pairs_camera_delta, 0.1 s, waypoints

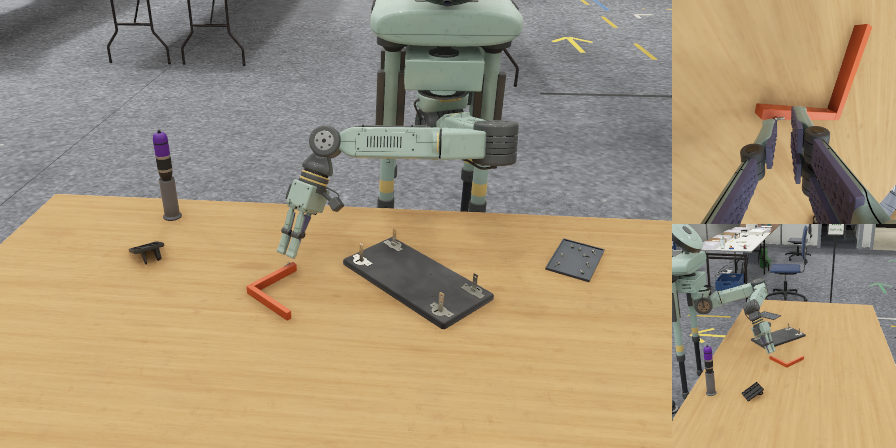R -99 54 1380, -32 94 7, -44 -8 -90, 13. Base. Camera 788, -1 -87 -50

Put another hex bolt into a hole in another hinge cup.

position x=+4 y=+1 z=+4 rotation rx=-15.3 ry=+17.4 rz=+5.2 | base forward=+0 left=+0 turn_left=+0.0
